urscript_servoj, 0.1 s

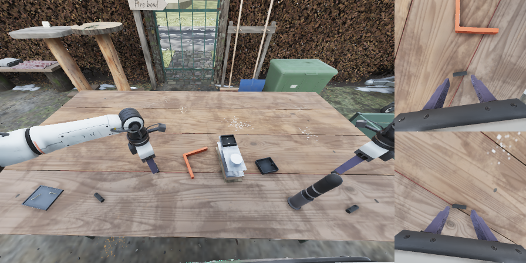R joints 82 71 -108 48 -74 69 -46, 411 -668 51, 0 0 -100, 34 -94 0, 66. L joints 75 39 -93 95 -102 79 -4, 470 183 52, 0 0 -100, -87 -49 0, 66. Torso joints 373. Base. Head -3 46. Camera 150 -4 582, 69 -4 -72, -5 -100 0
servoj([1.4227, 1.2452, -1.8894, 0.8430, -1.2887, 1.1990, -0.7995]) # right
rq_move(123) # right
servoj([1.3162, 0.6764, -1.6217, 1.6505, -1.7851, 1.3791, -0.0622]) # left
rq_move(123) # left
set_torso([0.373])
set_base([0.000, 0.000, 0.0000])
set_head([-0.0509, 0.8043])

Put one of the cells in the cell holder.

servoj([1.4169, 1.2445, -1.8891, 0.8435, -1.2875, 1.1917, -0.7983]) # right
servoj([1.3161, 0.6758, -1.6218, 1.6497, -1.7848, 1.3795, -0.0624]) # left
set_base([0.000, 0.000, 0.0001])
set_head([-0.0484, 0.8053])
